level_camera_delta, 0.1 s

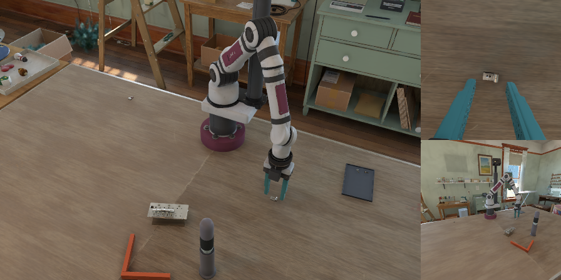R 196 921 776, 1 100 -1, 88 -1 -47, 41. Camera 1718, -1 67 75, 100 1 0

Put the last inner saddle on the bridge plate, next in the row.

R500512501500500501500
